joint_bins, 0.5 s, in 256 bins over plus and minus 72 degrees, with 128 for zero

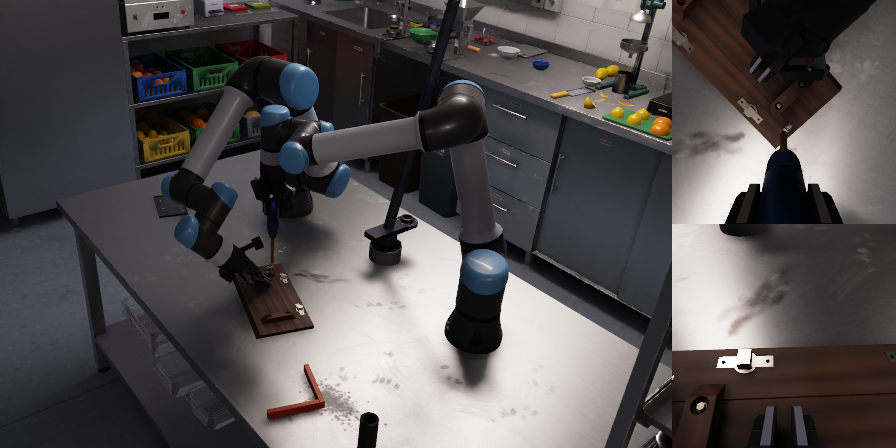R joints 17 30 102 93 64 28, 410 -59 795, -68 25 -69, 34 94 0, 10. L joints 51 17 91 109 90 81, 330 -132 970, 0 -1 -100, 49 -87 1, 32. Camera 1267 1269 1892, -56 -67 -50, -79 62 5

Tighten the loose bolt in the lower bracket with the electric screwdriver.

128 128 128 128 128 128 30 127 130 125 127 128 127 67
